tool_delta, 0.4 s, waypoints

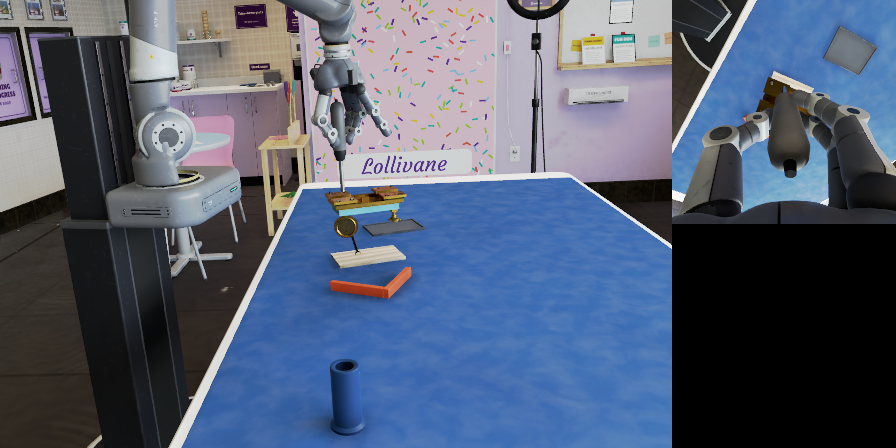R 0 213 1427, 0 100 4, 83 -2 55, 18, tips 0 -20 176, 30 18 178, 0 21 177, -30 108 170. Base. Camera 504, -2 28 96, 100 6 0

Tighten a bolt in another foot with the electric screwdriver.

R500500503500500500485t500521491i500484494m500479492r500500500 B500500500
